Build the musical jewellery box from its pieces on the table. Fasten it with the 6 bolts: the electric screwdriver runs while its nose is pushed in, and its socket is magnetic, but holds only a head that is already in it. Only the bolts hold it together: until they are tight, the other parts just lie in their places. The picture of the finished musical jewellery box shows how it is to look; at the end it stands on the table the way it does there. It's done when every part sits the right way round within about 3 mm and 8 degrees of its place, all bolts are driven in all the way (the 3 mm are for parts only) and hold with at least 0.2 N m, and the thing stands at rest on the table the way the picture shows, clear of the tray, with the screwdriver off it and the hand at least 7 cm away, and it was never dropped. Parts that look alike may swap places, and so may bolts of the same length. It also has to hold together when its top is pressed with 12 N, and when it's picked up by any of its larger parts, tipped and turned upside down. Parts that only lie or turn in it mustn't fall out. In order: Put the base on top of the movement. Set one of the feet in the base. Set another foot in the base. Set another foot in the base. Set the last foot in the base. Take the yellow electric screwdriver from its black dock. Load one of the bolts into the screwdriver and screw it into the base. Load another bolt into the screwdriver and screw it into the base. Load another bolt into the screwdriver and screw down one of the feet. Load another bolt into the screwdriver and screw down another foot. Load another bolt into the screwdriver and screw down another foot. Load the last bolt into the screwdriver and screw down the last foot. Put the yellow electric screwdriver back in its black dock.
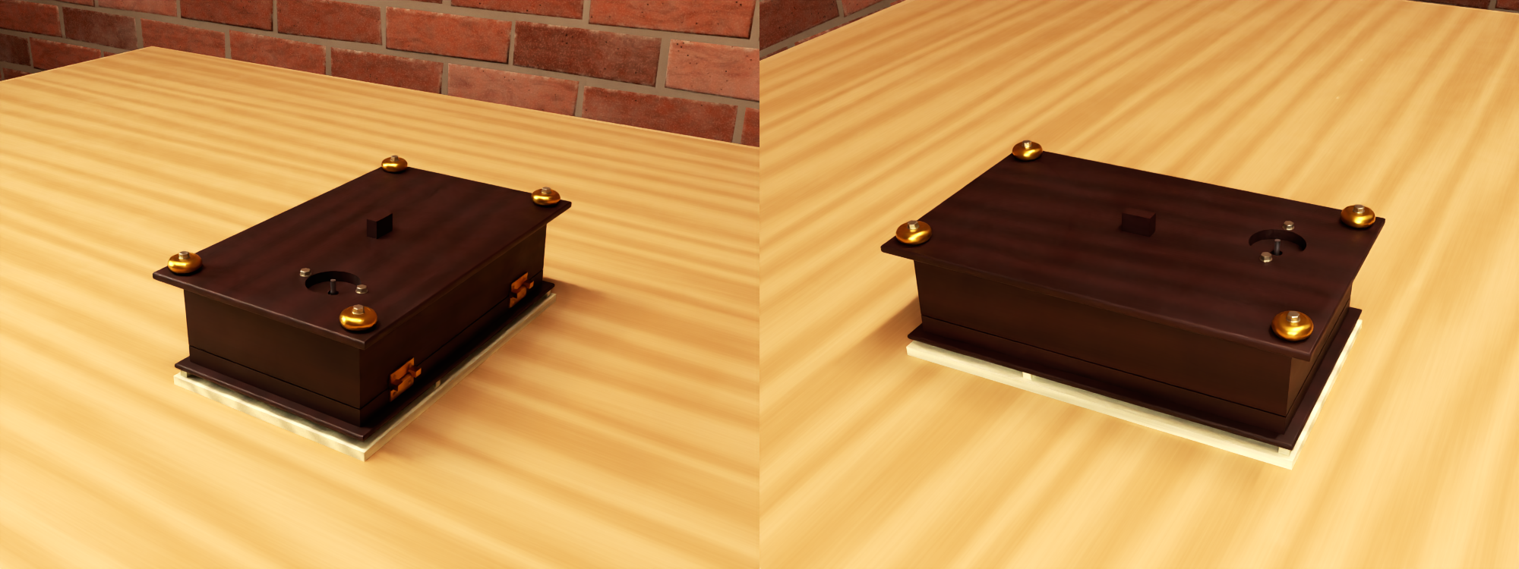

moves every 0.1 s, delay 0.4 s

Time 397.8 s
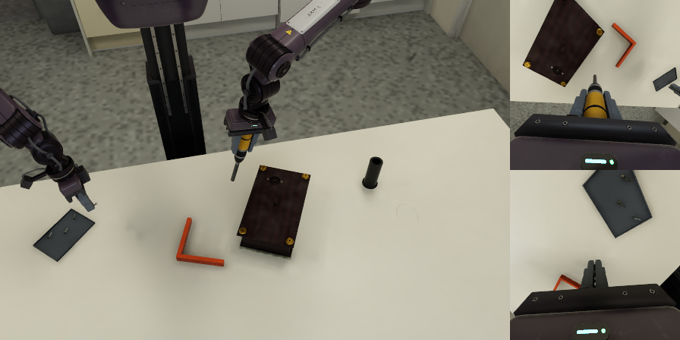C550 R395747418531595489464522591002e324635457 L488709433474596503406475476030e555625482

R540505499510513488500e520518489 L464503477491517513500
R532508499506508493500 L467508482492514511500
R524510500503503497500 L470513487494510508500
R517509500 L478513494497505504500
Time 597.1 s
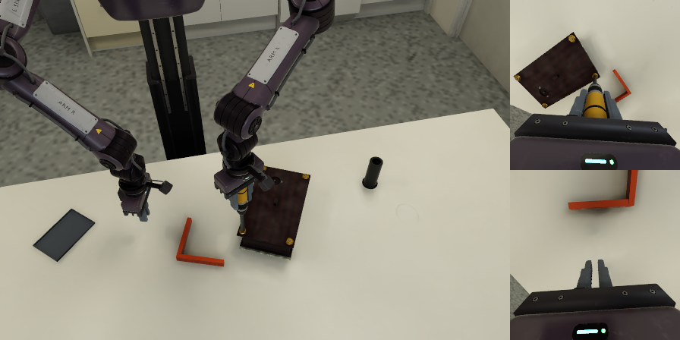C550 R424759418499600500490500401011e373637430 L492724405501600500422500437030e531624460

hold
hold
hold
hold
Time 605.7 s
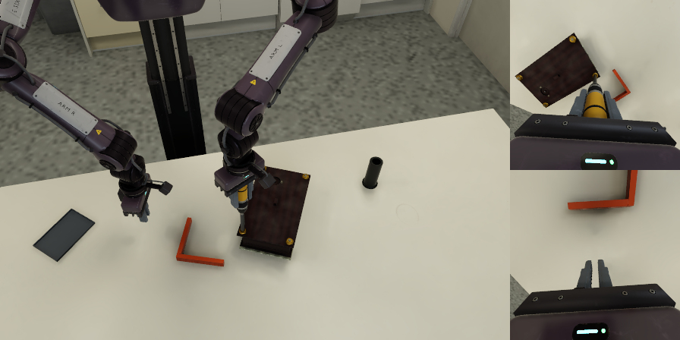C550 R424759418499600500490500401011e373637430 L493719405500600499422500437030e533622461

L542481525
L543486525
L543492526
L542492525
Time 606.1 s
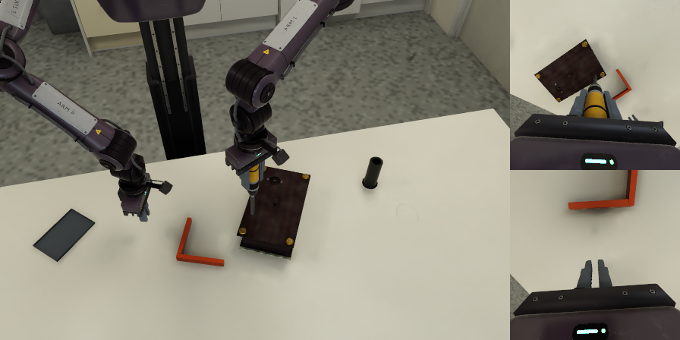C550 R424759419499600500490500401011e372637430 L504706412501600499422500437030e544611469

L542493525
L543495525e517495532
Re500503499 L543496525
L542497525e512499531
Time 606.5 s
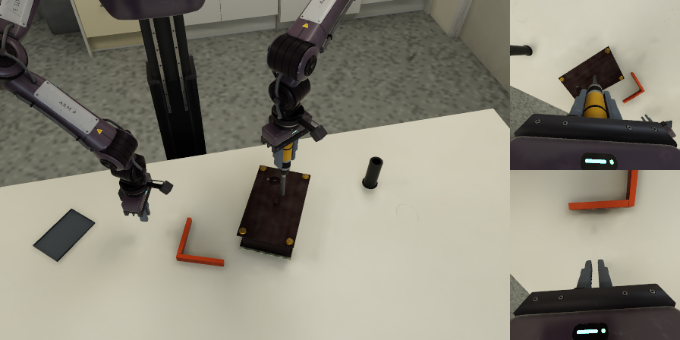C550 R424759418499600500490500401011e373636431 L524702423500600499422499437030e557607484

L542498526
L542498525
L543501527
L543500526
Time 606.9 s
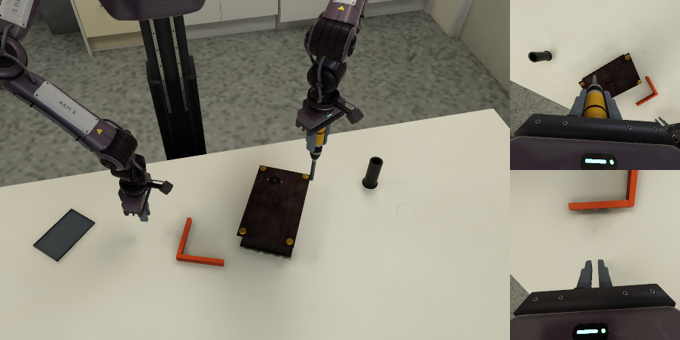C550 R424759419499600500490500401011e373637431 L543701434500600499422500437030e564607501

L542502526
L542504525
L541506525
L540509525
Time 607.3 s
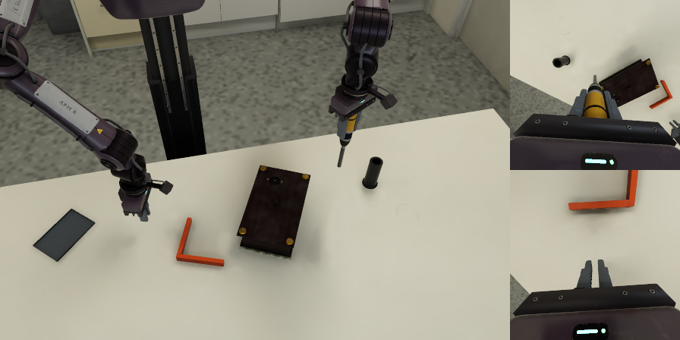C550 R424759418499600500490500401011e373636431 L563701445500600499422500437030e568607515

L536513523
L526519517
L516522511
L507518505
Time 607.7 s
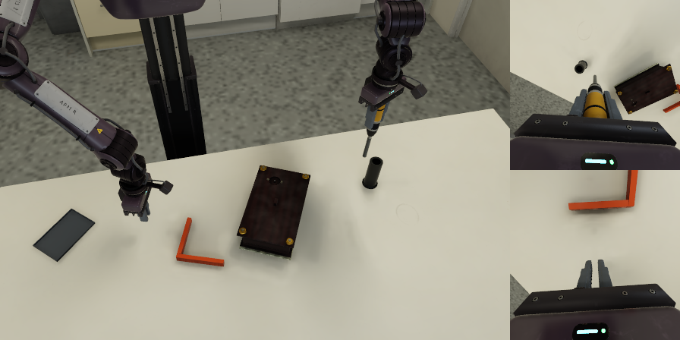C550 R424759418499600500490500401011e373636431 L582705456500600499422500437030e568609524

L500512502
L498505501
hold
hold
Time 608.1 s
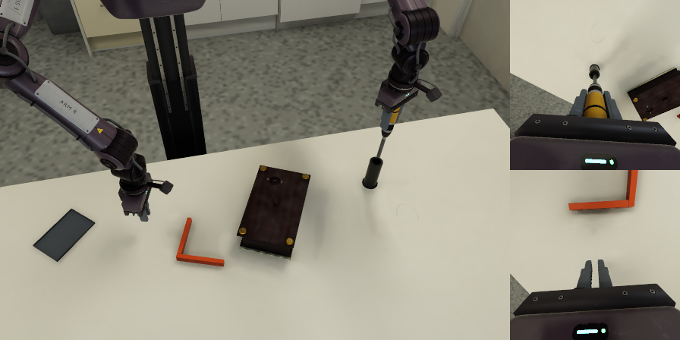C550 R425759418499600500490500401011e373636431 L591714461500600499422500437030e568610524

hold
hold
hold
hold
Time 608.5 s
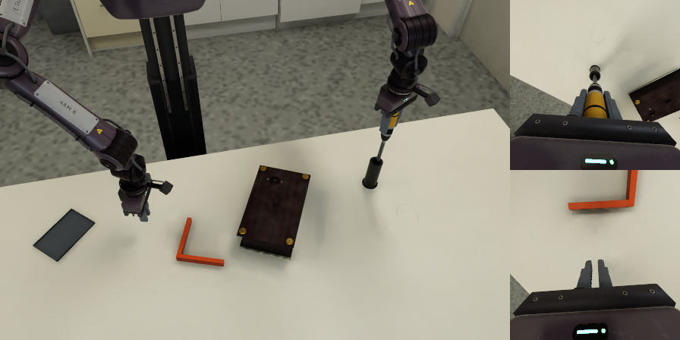C550 R424759418499600500490500401011e373636431 L591716461501600499422500437030e568610523

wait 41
L498499502
L497501502
L497503502
L497506501
L498511501
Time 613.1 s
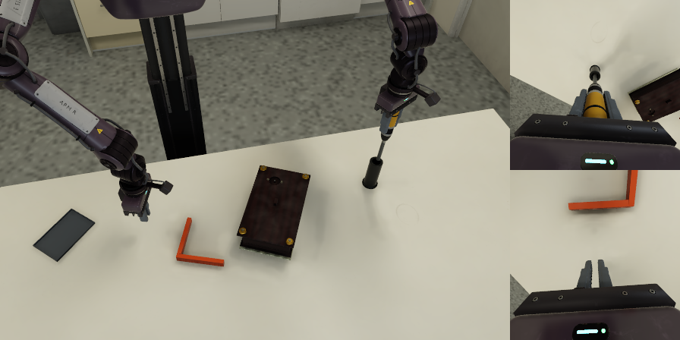C550 R424759418499600500490500401011e373636431 L591716461500600499422500437030e568611523

L499515501
L499519501
L498522501
L498524501
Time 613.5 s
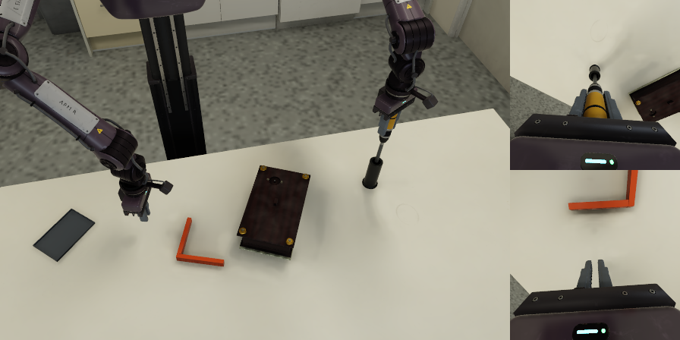C550 R424759418499600500490500401011e373636431 L590720461500600499422500437030e568611522

L499523501
L499520501
L499516501
L499512501
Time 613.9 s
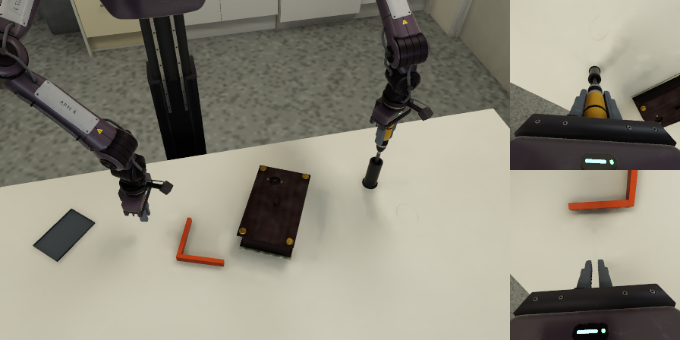C550 R424759418499600500490500401011e373636431 L590731461500600499422500437030e567614517

L499509502
L498507502
L498504501
L499502500
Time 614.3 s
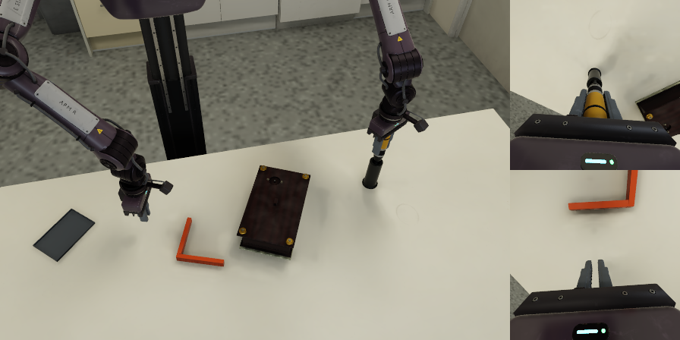C550 R424759418499600500490500401011e373636431 L591739461500600499422500437030e566618512

L499501501
L498500501
L498499501
L499499501
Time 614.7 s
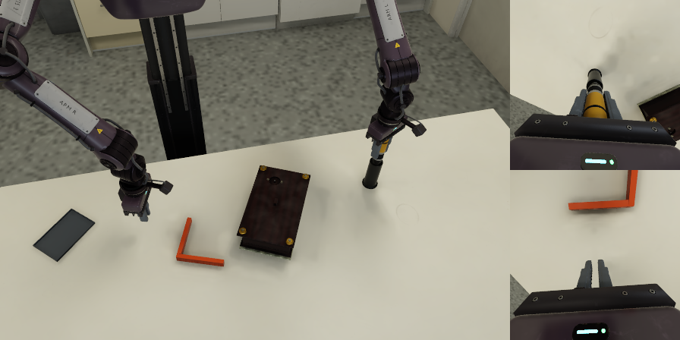C550 R424759418499600500490500401011e373636431 L591742461500600499422500437030e566620511

hold
hold
hold
hold
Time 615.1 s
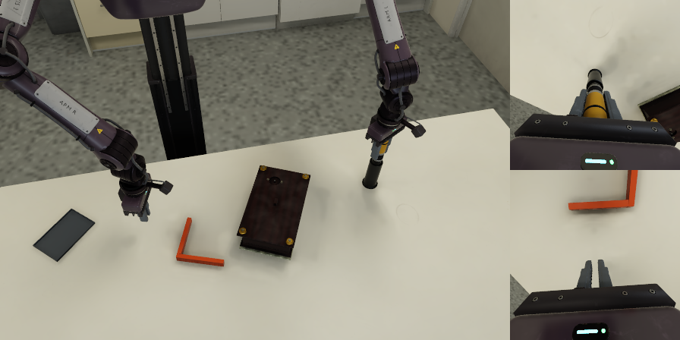C550 R424759418499600500490500401011e373636431 L591743462501600499422500437030e566620510

hold
hold
hold
L498499500500500500522
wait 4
L499498501
hold
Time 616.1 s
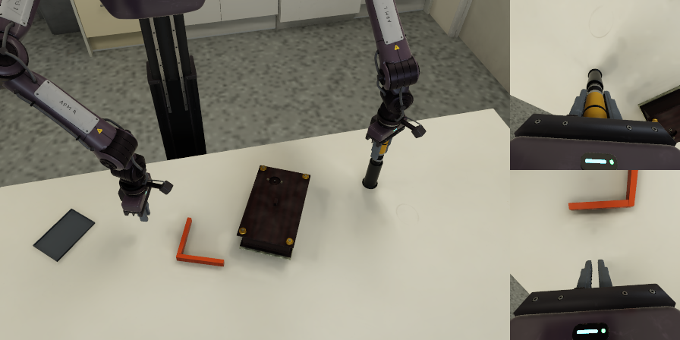C550 R424759418499600500490500401011e373636431 L591743462500600500422500437030e566620510

hold
hold
L499494502
L499487501
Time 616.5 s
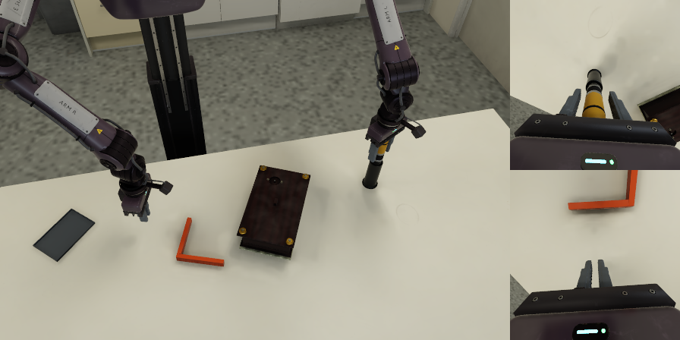C550 R424759418499600500490500401011e373636431 L590743461500600499422500437052e566620510

L499478501
L498472501
L499469501
L499469501
L499469501
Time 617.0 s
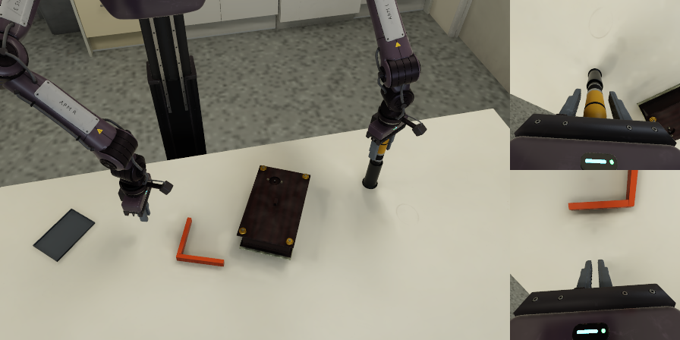C550 R424759418499600500490500401011e373636431 L591739462500600499422500437052e567618513

L498470501500500500500
L498476501
L499484501
L499491501
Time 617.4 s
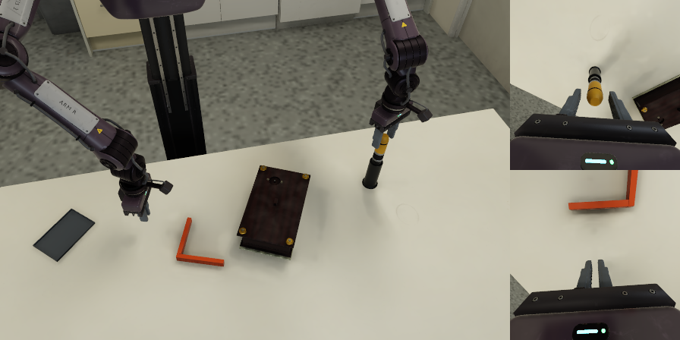C550 R424759418499600500490500401011e373636431 L591726462501600499422500437052e568613520

hold
hold
hold
hold
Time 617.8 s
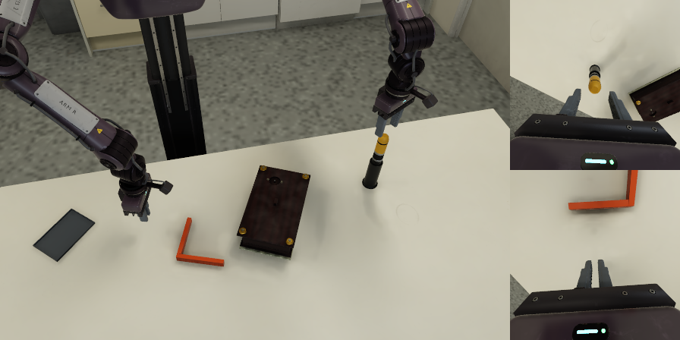C550 R424759418499600500490500401011e373636431 L590717462501600499422500437052e568611524

hold
hold
hold
hold
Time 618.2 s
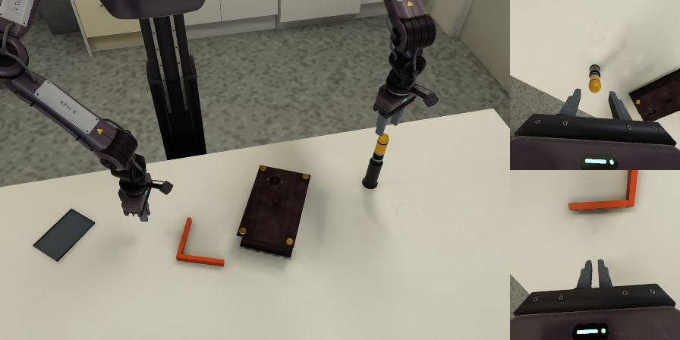C550 R424759418499600500490500401011e373636431 L591717462500600499422500437052e568611524

hold
hold
hold
hold
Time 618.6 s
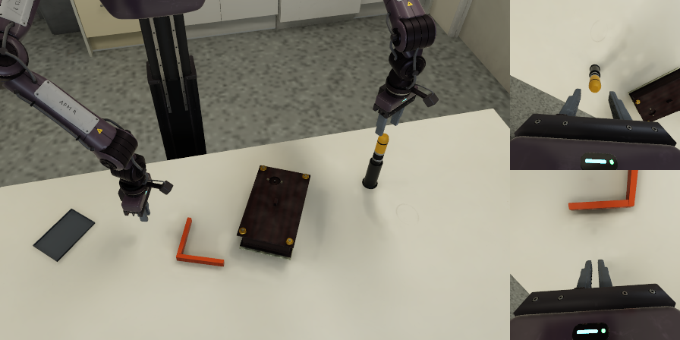C550 R424759418499600500490500401011e373636431 L590717462500600499422500437052e568611524

done
